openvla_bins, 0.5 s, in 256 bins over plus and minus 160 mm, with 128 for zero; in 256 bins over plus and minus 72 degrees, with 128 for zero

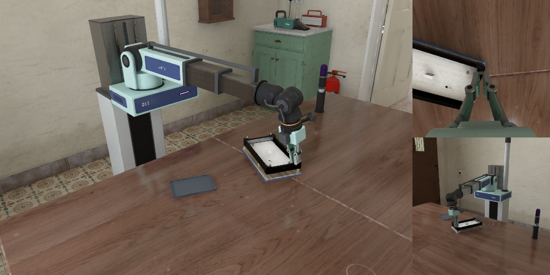R 307 73 1150, 23 82 52, 56 32 -76, 6. Base. Camera 658, -5 -89 -44

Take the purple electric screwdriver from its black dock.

128 128 128 128 128 128 56 128 128 128
